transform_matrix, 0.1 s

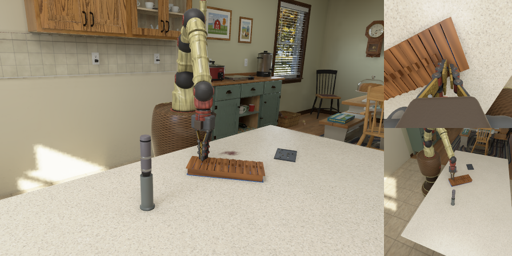R 521 -303 49, 1 1 -100, -96 -29 -2, 4. Base. Camera 1307 -1064 474, -72 64 -27, 66 75 2
matrix: 0.288 -0.957 0.015 0.521 -0.957 -0.288 0.009 -0.303 -0.005 -0.017 -1.000 0.049; gripper: 0.004
base: 0.000 0.000 0.000

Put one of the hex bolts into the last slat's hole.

matrix: 0.289 -0.957 0.015 0.521 -0.957 -0.289 0.008 -0.304 -0.003 -0.016 -1.000 0.052; gripper: 0.001
